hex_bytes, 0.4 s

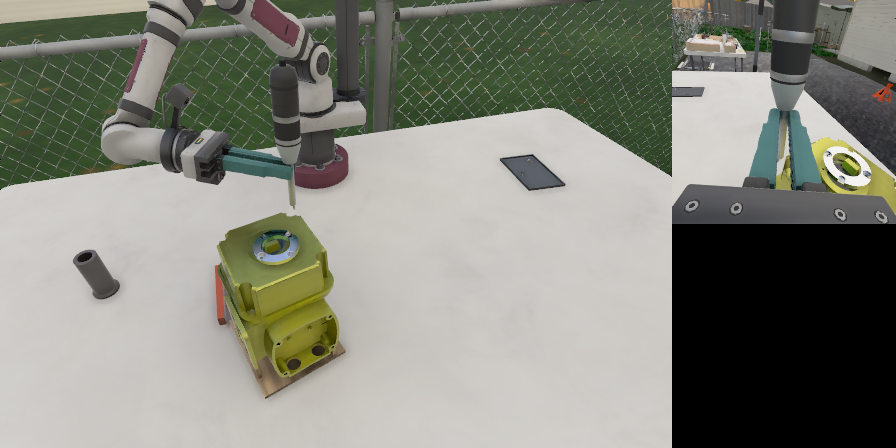R -84 294 465, 98 14 -16, -15 -5 -99, 9. Camera 561, -2 65 76, 100 4 0

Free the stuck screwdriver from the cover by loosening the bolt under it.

74283480B811802809FFF
